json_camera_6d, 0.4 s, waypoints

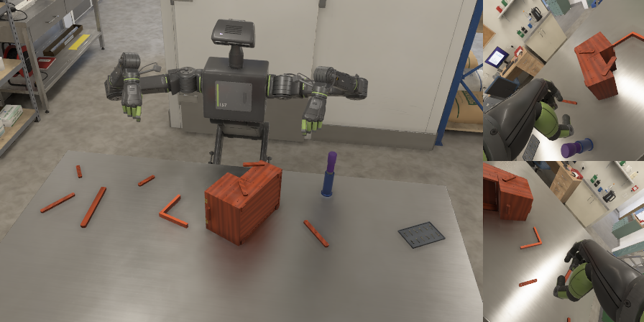R -403 -167 1902, -1 80 60, 14 60 -79, 19, tips 17 23 106, 17 70 108, 6 44 74, -10 40 66, -21 39 60. L 250 -108 1840, -2 80 60, 38 -55 75, 19, tips 17 -23 107, 17 -70 108, 6 -44 74, -10 -40 66, -21 -39 60. Base. Camera 2090, 1 -80 -60
{"right": {"position": [-0.403, -0.167, 1.902], "rotation": [0.991, -0.070, 0.117, 0.135, 0.597, -0.791], "gripper": 0.019, "thumb": [0.017, 0.023, 0.106], "index": [0.017, 0.070, 0.108], "middle": [0.006, 0.044, 0.074], "ring": [-0.010, 0.040, 0.066], "little": [-0.021, 0.039, 0.060]}, "left": {"position": [0.250, -0.108, 1.840], "rotation": [-0.924, -0.243, 0.296, 0.383, -0.545, 0.746], "gripper": 0.019, "thumb": [0.017, -0.023, 0.107], "index": [0.017, -0.070, 0.108], "middle": [0.006, -0.044, 0.074], "ring": [-0.010, -0.040, 0.066], "little": [-0.021, -0.039, 0.060]}, "base": [0.000, 0.000, 0.000]}

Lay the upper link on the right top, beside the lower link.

{"right": {"position": [-0.404, -0.167, 1.902], "rotation": [0.991, -0.071, 0.115, 0.135, 0.597, -0.791], "gripper": 0.019, "thumb": [0.017, 0.023, 0.106], "index": [0.016, 0.070, 0.108], "middle": [0.006, 0.044, 0.074], "ring": [-0.010, 0.040, 0.065], "little": [-0.021, 0.039, 0.060]}, "left": {"position": [0.249, -0.109, 1.840], "rotation": [-0.924, -0.240, 0.298, 0.383, -0.546, 0.745], "gripper": 0.019, "thumb": [0.017, -0.023, 0.106], "index": [0.017, -0.070, 0.108], "middle": [0.006, -0.044, 0.074], "ring": [-0.010, -0.041, 0.065], "little": [-0.021, -0.039, 0.059]}, "base": [0.000, 0.044, -0.001]}
